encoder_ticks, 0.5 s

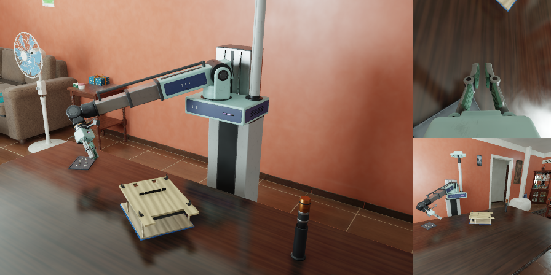R joints 39 76 132 134 43 -97 35, 646 -276 89, 20 71 -67, 93 8 36, 11. Torso joints 690. Base. Camera 1731 1055 792, -78 -52 -35, -56 83 3
2486,2910,132,134,2541,950,2442,11,690,0,0,2048

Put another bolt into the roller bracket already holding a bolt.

2607,2852,175,177,2640,797,2613,11,690,0,0,2048
